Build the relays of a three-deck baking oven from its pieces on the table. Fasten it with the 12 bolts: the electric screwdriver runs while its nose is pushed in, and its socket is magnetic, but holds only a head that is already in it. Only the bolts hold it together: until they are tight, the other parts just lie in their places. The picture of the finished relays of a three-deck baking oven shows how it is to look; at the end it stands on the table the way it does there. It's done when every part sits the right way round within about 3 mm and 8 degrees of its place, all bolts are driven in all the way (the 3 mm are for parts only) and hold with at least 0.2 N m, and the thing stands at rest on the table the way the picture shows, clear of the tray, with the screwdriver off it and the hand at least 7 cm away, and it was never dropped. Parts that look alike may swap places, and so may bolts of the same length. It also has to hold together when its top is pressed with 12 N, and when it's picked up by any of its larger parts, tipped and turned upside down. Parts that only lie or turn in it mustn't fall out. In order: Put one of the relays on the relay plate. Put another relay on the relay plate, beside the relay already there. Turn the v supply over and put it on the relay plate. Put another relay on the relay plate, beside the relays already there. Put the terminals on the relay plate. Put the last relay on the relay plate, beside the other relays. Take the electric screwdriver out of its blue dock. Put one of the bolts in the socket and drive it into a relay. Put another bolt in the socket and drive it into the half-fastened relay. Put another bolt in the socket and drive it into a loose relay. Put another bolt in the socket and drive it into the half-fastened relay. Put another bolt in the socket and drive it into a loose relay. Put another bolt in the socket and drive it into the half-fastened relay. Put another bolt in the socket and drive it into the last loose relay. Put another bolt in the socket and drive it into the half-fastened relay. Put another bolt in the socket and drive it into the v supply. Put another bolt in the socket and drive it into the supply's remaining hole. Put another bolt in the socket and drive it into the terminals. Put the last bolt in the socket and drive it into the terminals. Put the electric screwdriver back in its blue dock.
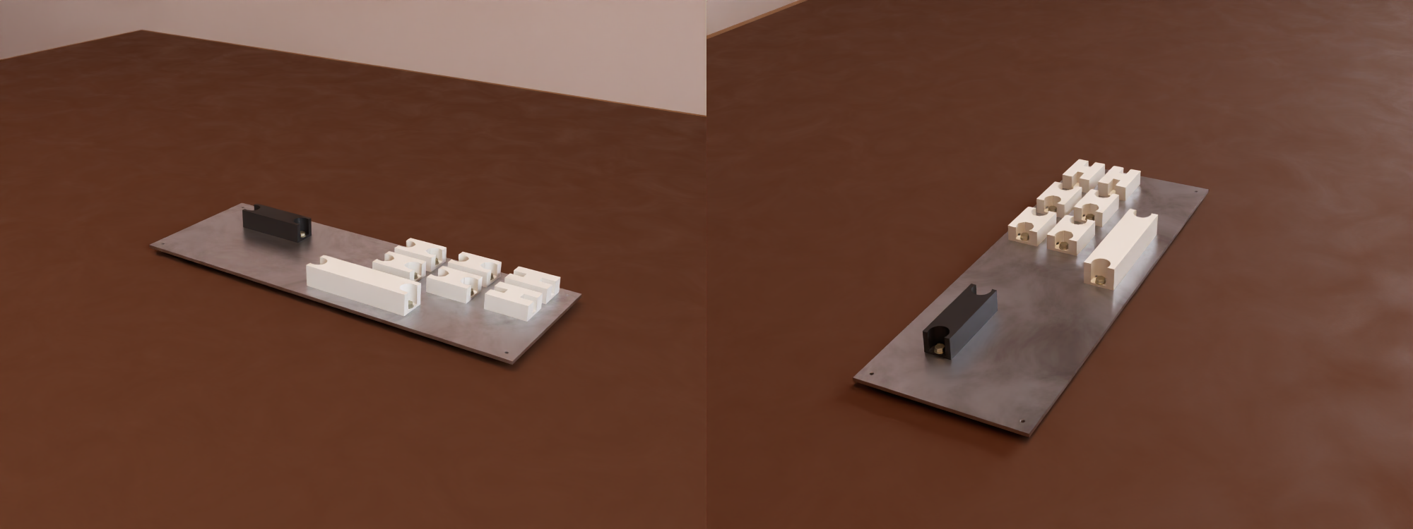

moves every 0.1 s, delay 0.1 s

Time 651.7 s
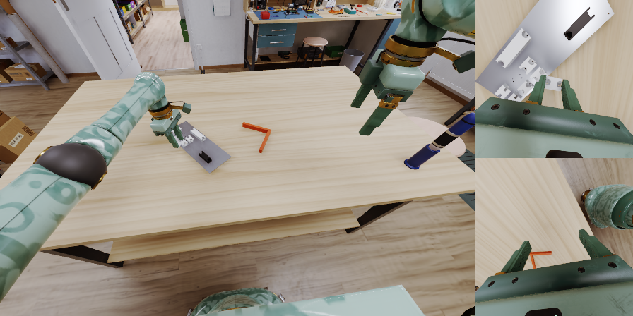C551 R569563333501600500478500403095e619522282 L440616366522598499494500400031e424559294

L506496519504462475500
L506496519507463475500
L503497520509465477500
L500500522510468481500
L496505523510474486500
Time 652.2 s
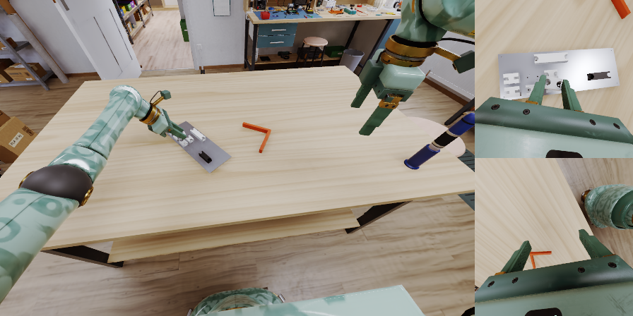C551 R569563333501600500478500403095e619523282 L442615376550581530552499415031e414569288

L494508522509482490500
L492510519506489495500
L492510514503495498500
L495506509502498500500
L497502504
